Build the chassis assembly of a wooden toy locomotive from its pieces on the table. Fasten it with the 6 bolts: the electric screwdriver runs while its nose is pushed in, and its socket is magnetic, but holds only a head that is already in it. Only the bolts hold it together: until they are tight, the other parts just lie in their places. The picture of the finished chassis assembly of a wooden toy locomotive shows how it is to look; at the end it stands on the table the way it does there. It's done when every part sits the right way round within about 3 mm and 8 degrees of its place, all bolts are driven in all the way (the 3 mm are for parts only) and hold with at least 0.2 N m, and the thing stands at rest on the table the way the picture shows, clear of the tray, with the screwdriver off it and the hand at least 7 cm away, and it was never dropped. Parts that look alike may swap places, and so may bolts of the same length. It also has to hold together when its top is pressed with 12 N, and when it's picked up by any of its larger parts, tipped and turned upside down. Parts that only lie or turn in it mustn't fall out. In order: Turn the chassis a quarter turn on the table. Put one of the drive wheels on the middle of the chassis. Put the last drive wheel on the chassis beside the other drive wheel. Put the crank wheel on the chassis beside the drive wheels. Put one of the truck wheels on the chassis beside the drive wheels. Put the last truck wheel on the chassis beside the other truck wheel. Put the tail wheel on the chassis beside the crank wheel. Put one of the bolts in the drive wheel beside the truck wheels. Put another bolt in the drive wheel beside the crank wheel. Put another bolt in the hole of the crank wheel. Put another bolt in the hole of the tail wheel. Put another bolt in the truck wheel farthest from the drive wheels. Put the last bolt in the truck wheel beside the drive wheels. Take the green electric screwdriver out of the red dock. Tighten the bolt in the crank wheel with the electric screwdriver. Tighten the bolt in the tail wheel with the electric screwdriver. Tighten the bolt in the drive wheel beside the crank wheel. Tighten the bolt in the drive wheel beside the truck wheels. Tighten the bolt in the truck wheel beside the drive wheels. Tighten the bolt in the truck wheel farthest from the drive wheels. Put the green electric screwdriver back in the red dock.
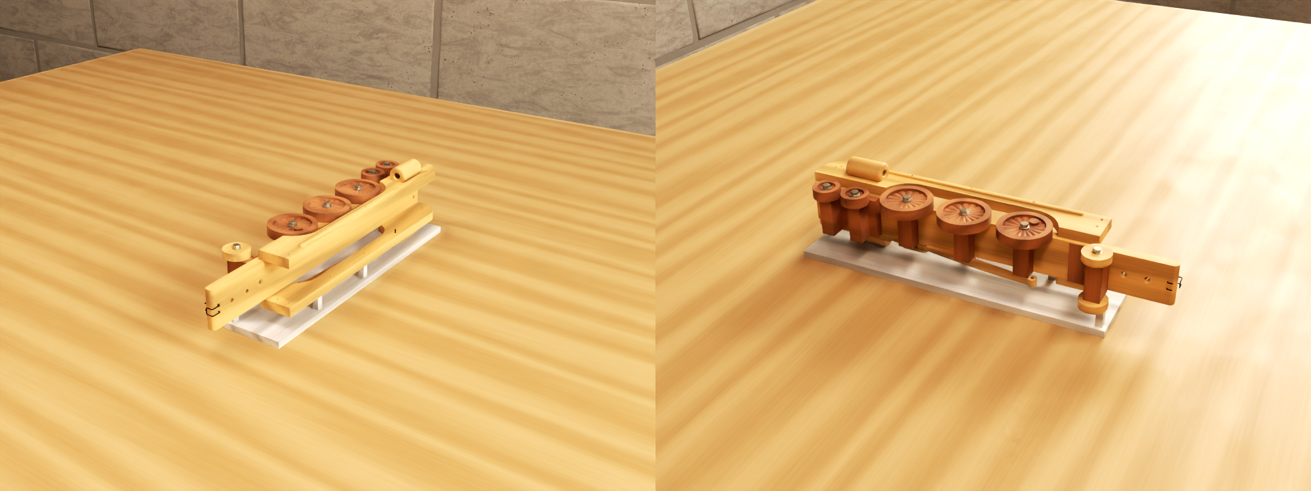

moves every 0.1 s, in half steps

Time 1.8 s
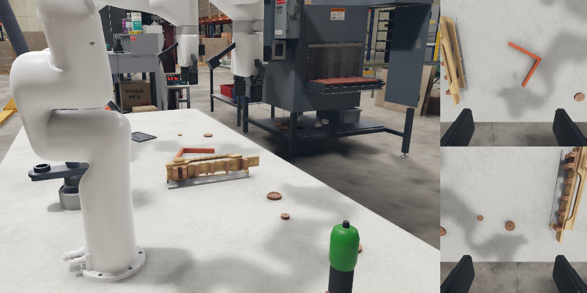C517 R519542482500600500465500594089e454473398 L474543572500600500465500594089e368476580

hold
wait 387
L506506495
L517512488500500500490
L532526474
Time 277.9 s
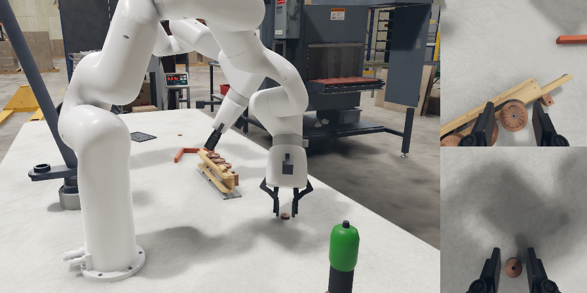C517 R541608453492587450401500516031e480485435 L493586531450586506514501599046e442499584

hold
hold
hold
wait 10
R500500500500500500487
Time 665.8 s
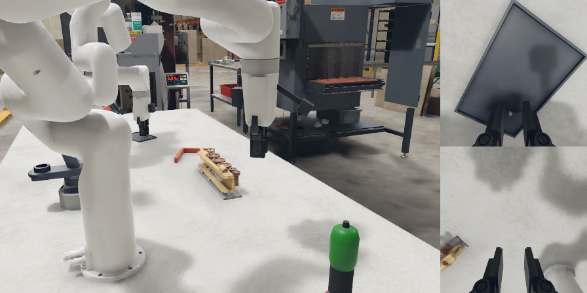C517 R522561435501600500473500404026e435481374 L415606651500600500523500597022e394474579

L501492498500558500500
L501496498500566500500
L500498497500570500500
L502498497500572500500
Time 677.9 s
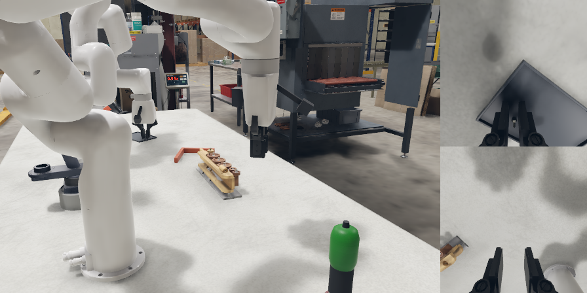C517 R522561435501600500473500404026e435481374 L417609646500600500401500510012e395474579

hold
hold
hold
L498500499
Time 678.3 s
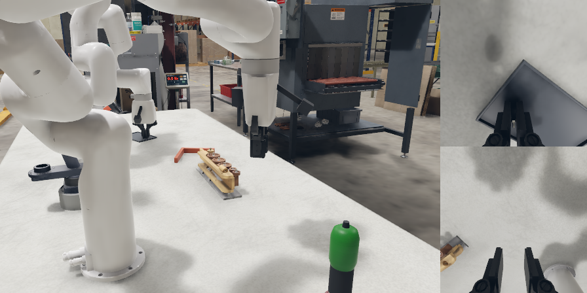C517 R522561435501600500473500404026e435481374 L417609646500600500401500510006e395474579

hold
hold
hold
hold
L500502500
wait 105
R502500494 L500498500
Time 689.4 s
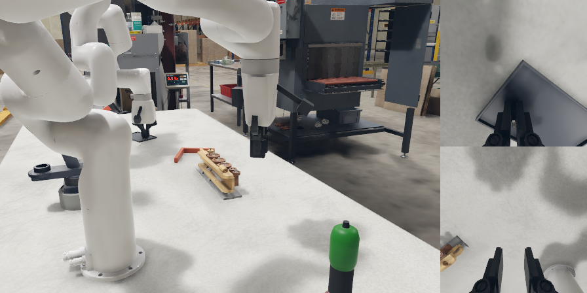C517 R522561435501600500473500404026e435481374 L417609646500600500401500510006e395474579

R506498482500500500505 L500494500
R510494460 L502480497
R511488438500498500509 L506466492497500500500
R515486419500496500500e475518479 L513452482492502504500
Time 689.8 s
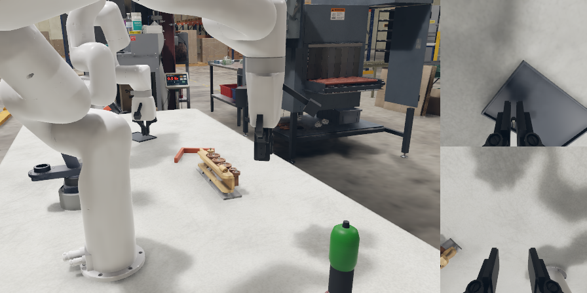C517 R523560427501600500473500404035e432483373 L417605645500600499401500510006e392473575

R522484404500496500504 L523442469488504506500
R523484392 L535436453484506508500
R520482393499496502504e481514486 L541438438480506510500
R521482394 L550444425478508513500
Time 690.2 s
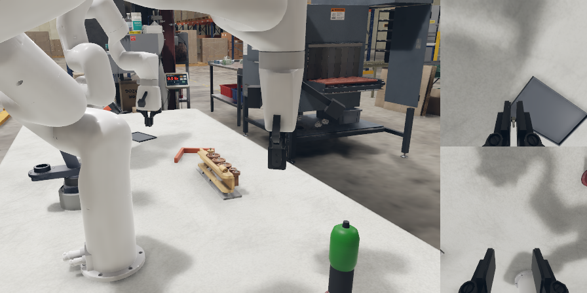C517 R528556403500600501477501403044e427486369 L425592634493599488401495515006e386472566

R522482397500496500504 L554452421476508512500
R522480397498496499500e496504495 L554464413474508511500
R523480392498496499504 L554470411474508511500
R520480393499496502500 L558478406474508511500
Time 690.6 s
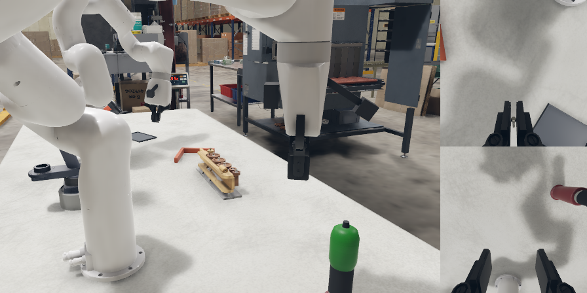C517 R533552381501600501479501402053e426487368 L436584616484595473403490522006e385472563

R518482392499496502504e511500496 L559484407474506511500
R518482389498496499500 L563490405474506511500
R519484390498496499504 L563494405474506511500
R517488400e523500489 L562498404474508508500
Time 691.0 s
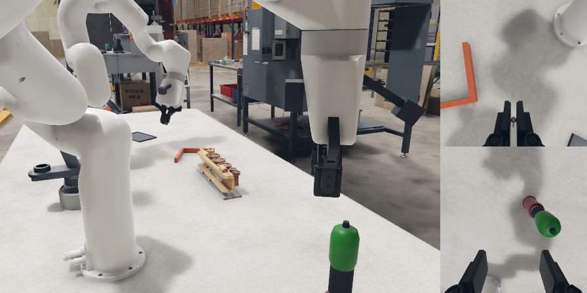C517 R536549361501600500482501402063e429487367 L447582599476588460405487527006e391472566

R514496414500498500500 L560500405474506508500
R512506437500498500500 L559500407474506508500
R510512463 L555500409474506508500
R508516483497498500500 L556500407474506508500
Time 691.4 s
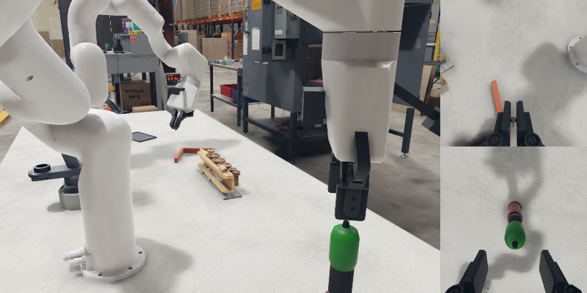C517 R538550346500600501483501401062e433488365 L460582578468577445407486535006e401473570

R502514491 L559500407474504508500
R502508501 L560500405474504508500
L563502402475504507500
L563502402474504505500
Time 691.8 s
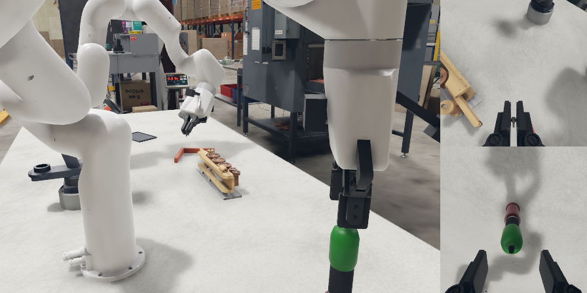C517 R539552346500600500484500401062e434488365 L471582560462566435409487540006e413477574

L560502405472504507500
L560500410474502508500
L559498407475502507500
L560496410474502505500
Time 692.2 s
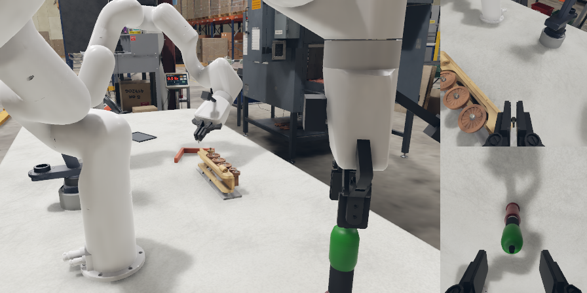C517 R539552346500600500484500401062e434488365 L485581538456550425411490545006e427484576

L560498413474502505500
L562498409474502505500
L564496410475502507500
L562498409474502508500
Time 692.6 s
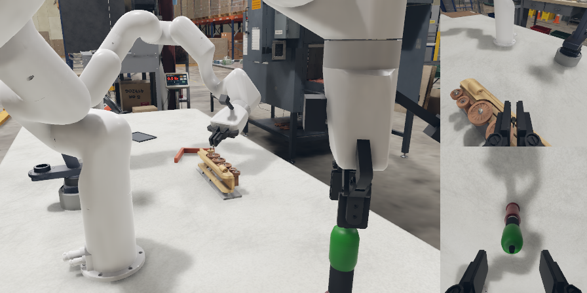C517 R539552346500600500484500401062e434488365 L498581520452533419413495549006e441495577

L559500407474502505500
L556504417476500505500
L546508432479500505500
L537516450485498504500
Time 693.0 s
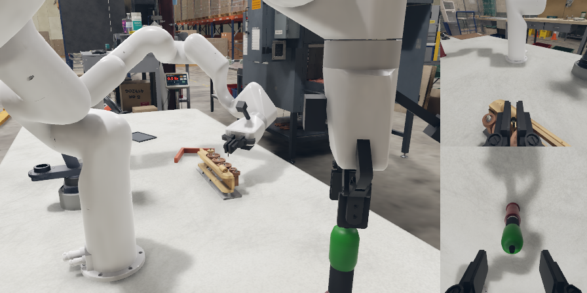C517 R539552346500600500484500401062e434488365 L507581505450520415414499550006e452511576

L523520465490498503500
L515518484494498501500
L505514494
L498508496
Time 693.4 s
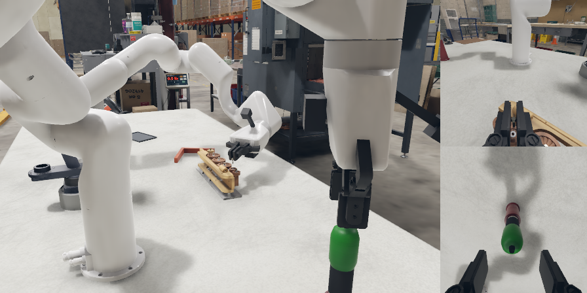C517 R539552346500600500484500401062e434488365 L511585500450514414414500550006e456518575

L500504500
hold
hold
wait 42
L500502500
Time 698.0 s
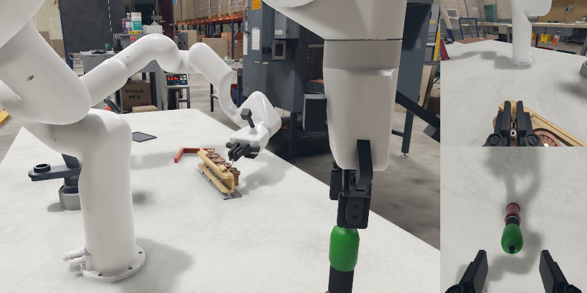C517 R539552346500600500484500401062e434488365 L511586500451515414413500550006e456518575

L500506500
L500512500498500499500
L500512500
L501510498
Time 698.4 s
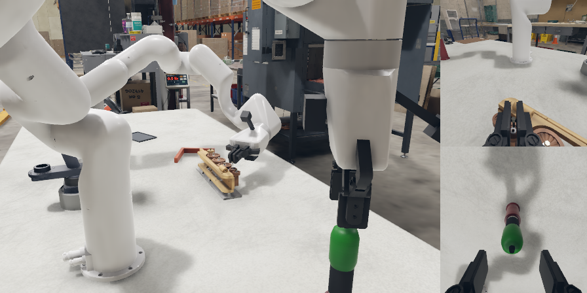C517 R539552346500600500484500401062e434488365 L510588500451514414413501550006e456519575

L503506500
hold
hold
L500500500
hold
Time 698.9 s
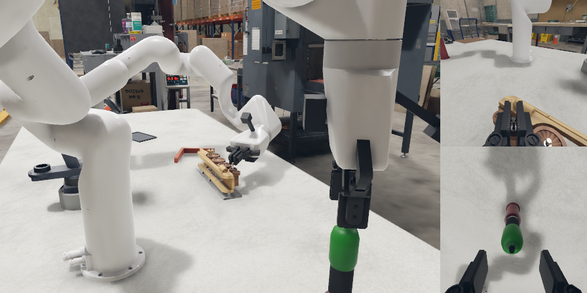C517 R539552346500600500484500401062e434488365 L511588500451514414413501550006e457520575

hold
hold
Le498508523
hold
hold
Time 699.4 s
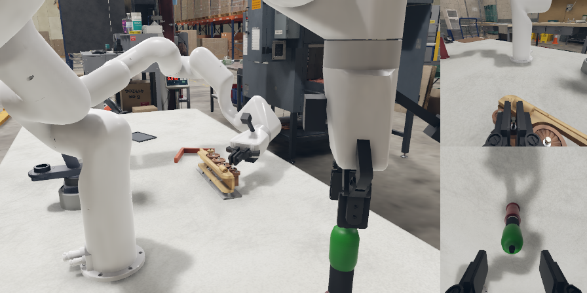C517 R539552346500600500484500401062e434488365 L511589500451514414413501550006e456521578

L501498498500500497500
hold
L500500503500500500500
L500500500
hold
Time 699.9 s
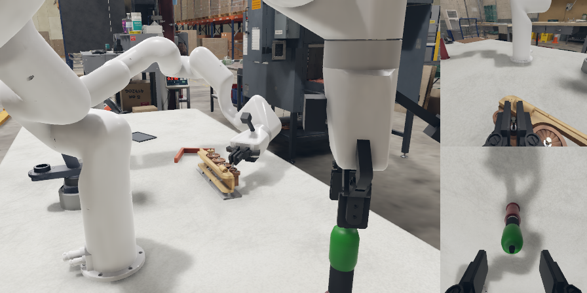C517 R539552346500600500484500401062e434488365 L511589500451514414413502550006e456521578

hold
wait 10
L500502500
hold
L500504500
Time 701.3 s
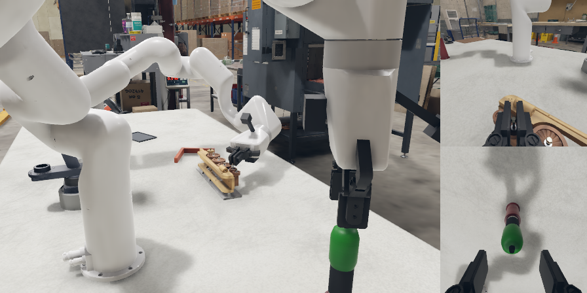C517 R539552346500600500484500401062e434488365 L511589500451514414413502550006e457521577

L500504500
hold
L500504500
hold
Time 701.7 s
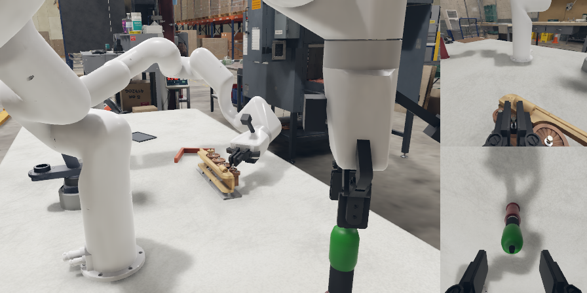C517 R539552346500600500484500401062e434488365 L511590500451514414413502550006e457522577

L500504500
L499502502
L497504500
hold
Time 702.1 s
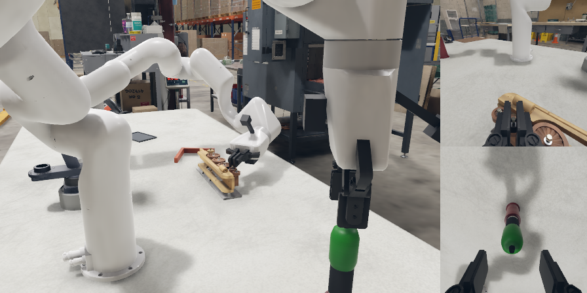C517 R539552346500600500484500401062e434488365 L511590500451514414413502550006e457522578

L500504500
hold
L500504500
L500502500
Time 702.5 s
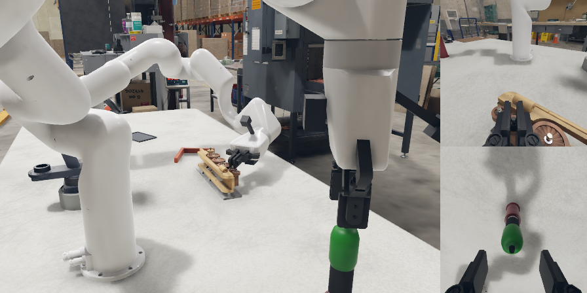C517 R539552346500600500484500401062e434488365 L511591500451514414413502550006e457522578

hold
L500502500
hold
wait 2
Le497516535
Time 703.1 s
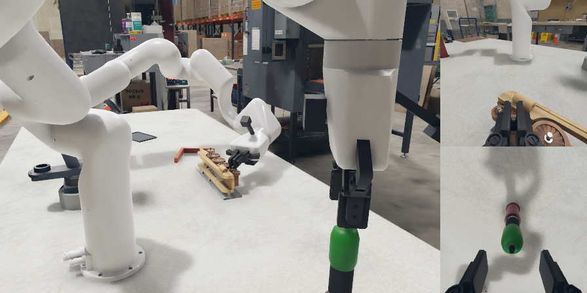C517 R539552346500600500484500401062e434488365 L511591500451515414414502550006e457523578

hold
hold
hold
hold
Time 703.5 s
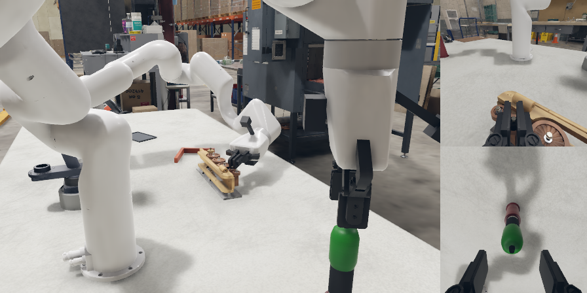C517 R539552346500600500484500401062e434488365 L510591500451514414413502550006e457525582

hold
hold
hold
hold
hold
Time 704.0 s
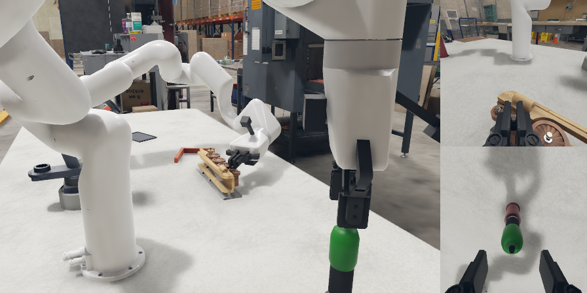C517 R539552346500600500484500401062e434488365 L510591500451514414413502550006e457525582

hold
L500500500500500500505
hold
hold
hold
